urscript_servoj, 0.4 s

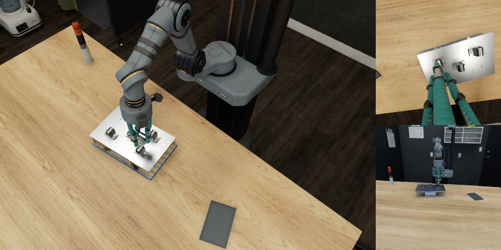R joints 14 -24 13 104 -17 67 -44, 558 34 157, 9 4 -99, 58 -82 2, 34. Torso joints 636. Base. Camera 865 542 1080, -42 -38 -83, -67 74 0
servoj([0.2388, -0.4271, 0.2279, 1.8131, -0.2991, 1.1738, -0.7606])
rq_move(187)
set_torso([0.636])
set_base([0.000, 0.000, 0.0000])

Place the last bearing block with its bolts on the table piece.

servoj([0.2623, -0.2990, 0.1806, 1.8853, -0.3038, 1.1579, -0.3602])
rq_move(208)
